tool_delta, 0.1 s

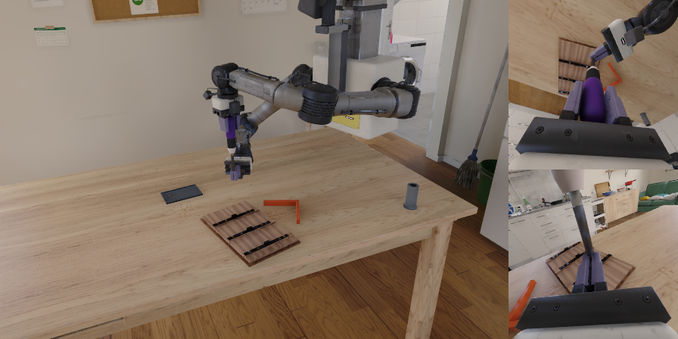R -100 630 1281, -16 0 -99, -99 1 16, 2. L -103 444 1277, -1 100 0, 79 0 61, 34. Base. Camera 763, -2 43 90, 100 4 0

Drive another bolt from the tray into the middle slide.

R502500500500501500498 L500500502500501500467
